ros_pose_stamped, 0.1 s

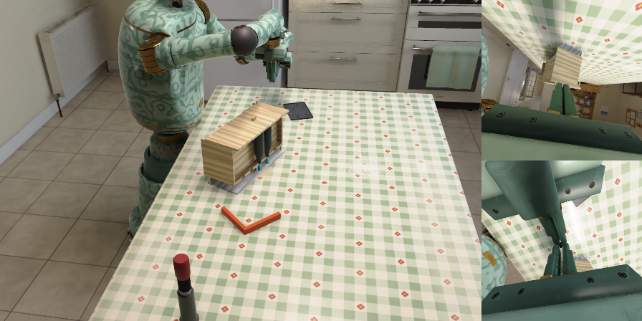R 440 16 974, 0 0 -100, 100 -9 0, 7. L 441 37 954, -8 -88 -48, 100 -9 0, 2. Base. Camera 699 -1741 1723, -18 82 -54, 98 19 -4
right_pose: {position: {x: 0.4395, y: 0.0161, z: 0.9744}, orientation: {x: -0.739, y: -0.674, z: 0.002, w: 0.001}}
right_gripper: {position: 0.0065}
left_pose: {position: {x: 0.4413, y: 0.0367, z: 0.9540}, orientation: {x: 0.635, y: 0.580, z: -0.378, w: 0.345}}
left_gripper: {position: 0.0017}
base: {forward: 0.0000, left: 0.0000, turn_left: 0.000}

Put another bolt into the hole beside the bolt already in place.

right_pose: {position: {x: 0.4401, y: 0.0162, z: 0.9740}, orientation: {x: -0.739, y: -0.673, z: 0.001, w: 0.000}}
right_gripper: {position: 0.0035}
left_pose: {position: {x: 0.4413, y: 0.0366, z: 0.9542}, orientation: {x: 0.635, y: 0.579, z: -0.378, w: 0.345}}
left_gripper: {position: 0.0004}
